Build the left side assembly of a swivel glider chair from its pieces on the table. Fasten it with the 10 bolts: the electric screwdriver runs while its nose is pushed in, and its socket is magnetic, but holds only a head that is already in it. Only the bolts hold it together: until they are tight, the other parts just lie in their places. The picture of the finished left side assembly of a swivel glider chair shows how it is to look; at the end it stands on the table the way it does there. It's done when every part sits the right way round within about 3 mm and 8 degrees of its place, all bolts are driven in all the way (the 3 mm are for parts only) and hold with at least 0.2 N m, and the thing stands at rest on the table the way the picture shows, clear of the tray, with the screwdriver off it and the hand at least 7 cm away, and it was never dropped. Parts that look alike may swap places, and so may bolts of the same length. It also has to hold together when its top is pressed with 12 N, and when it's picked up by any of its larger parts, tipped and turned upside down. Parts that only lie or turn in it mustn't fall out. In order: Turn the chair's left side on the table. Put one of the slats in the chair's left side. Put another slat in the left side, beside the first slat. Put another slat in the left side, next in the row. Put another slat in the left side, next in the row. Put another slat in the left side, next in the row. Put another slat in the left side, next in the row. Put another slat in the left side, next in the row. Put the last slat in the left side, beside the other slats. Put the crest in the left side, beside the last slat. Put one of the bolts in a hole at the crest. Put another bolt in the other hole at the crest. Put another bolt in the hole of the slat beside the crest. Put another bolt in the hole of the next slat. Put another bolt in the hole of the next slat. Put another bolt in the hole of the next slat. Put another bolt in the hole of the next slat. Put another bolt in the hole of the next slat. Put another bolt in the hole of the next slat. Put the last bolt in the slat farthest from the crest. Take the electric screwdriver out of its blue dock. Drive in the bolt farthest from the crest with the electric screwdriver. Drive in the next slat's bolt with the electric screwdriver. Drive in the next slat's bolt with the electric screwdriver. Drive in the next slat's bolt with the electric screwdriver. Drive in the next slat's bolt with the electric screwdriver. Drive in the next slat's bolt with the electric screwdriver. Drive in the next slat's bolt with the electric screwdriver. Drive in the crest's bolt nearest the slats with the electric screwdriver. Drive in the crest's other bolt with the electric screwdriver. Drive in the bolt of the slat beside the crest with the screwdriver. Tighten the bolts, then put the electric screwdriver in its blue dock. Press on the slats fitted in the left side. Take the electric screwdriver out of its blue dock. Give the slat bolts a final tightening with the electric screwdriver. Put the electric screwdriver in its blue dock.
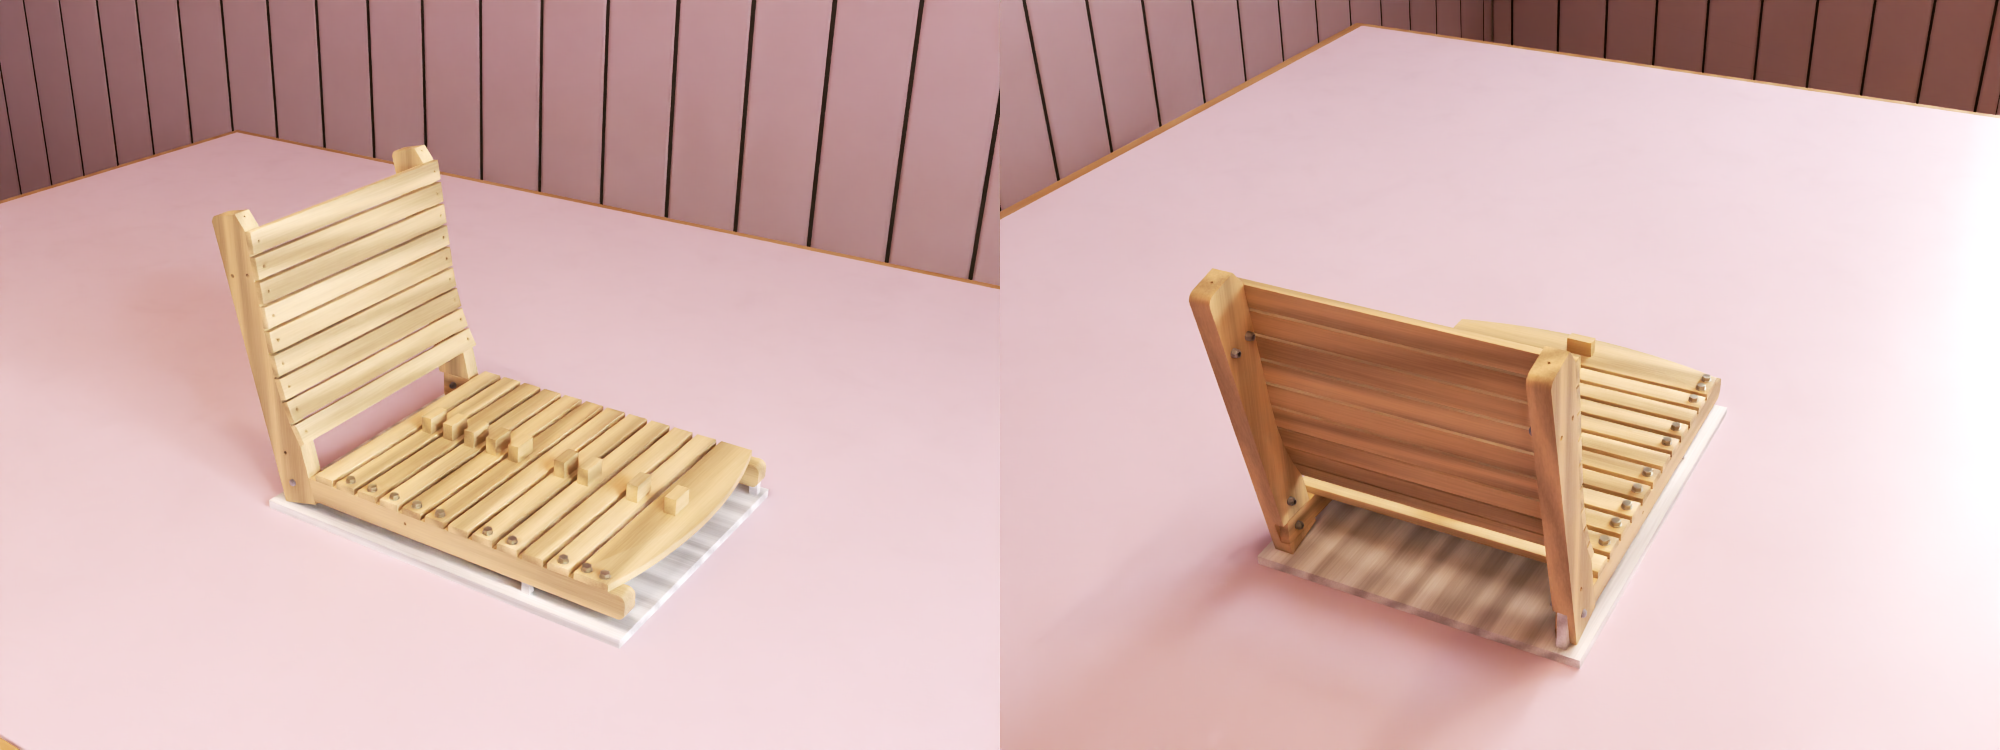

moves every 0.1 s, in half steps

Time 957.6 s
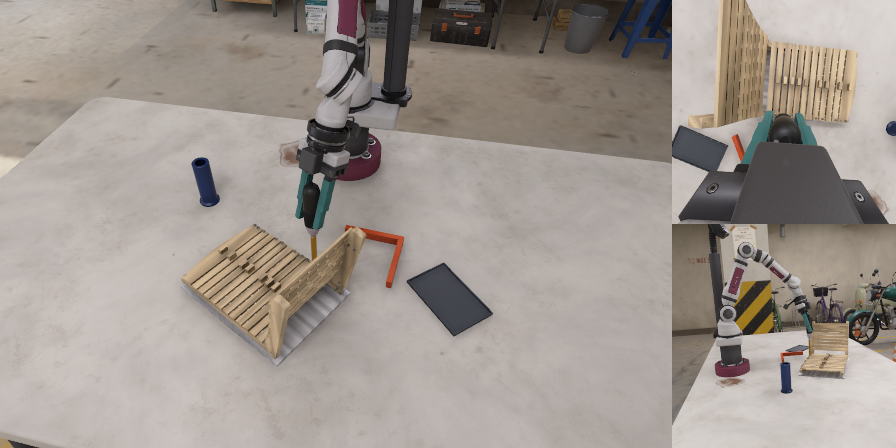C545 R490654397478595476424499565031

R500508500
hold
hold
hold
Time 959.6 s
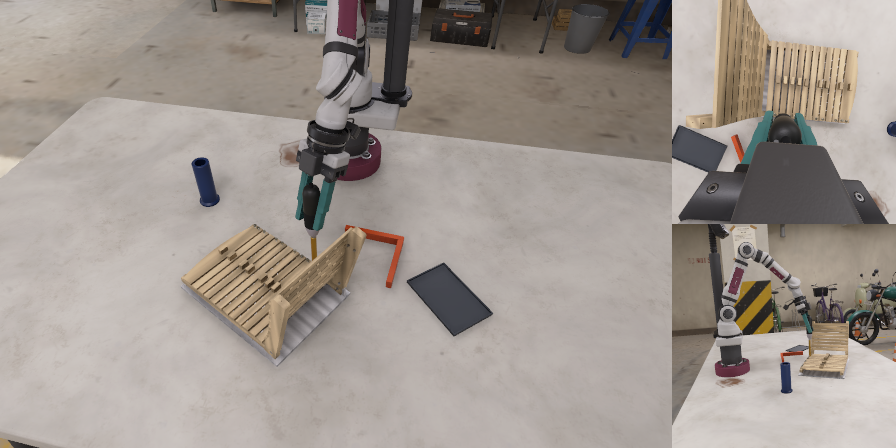C545 R490654397478595476424499565031

R500508500
hold
hold
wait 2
R500508500
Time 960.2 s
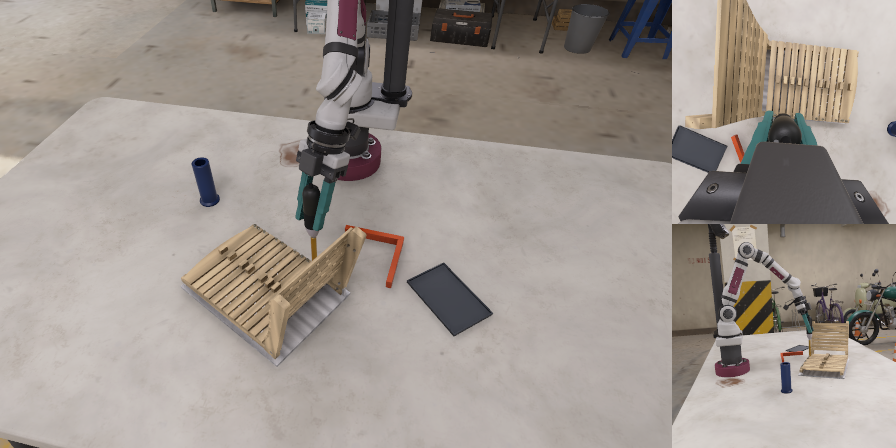C545 R490655397478595476424499565031

hold
hold
hold
hold
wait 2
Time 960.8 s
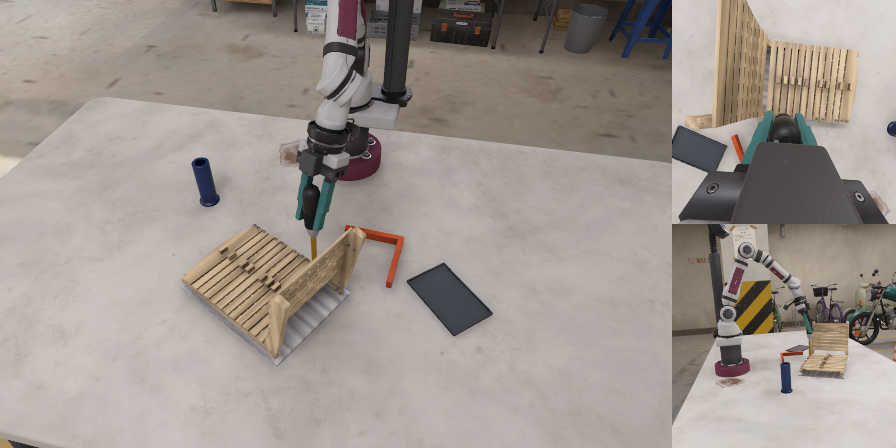C545 R490655397478595476424499565031

R496504495
R491496488503500497500
R481496479508500493500
R473502470513502489500
